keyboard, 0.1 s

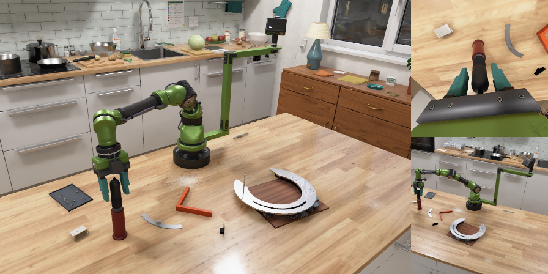R -251 583 844, 9 99 -13, 79 0 61, 52. Camera 747, 1 42 91, 100 -3 0

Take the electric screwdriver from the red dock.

> x40
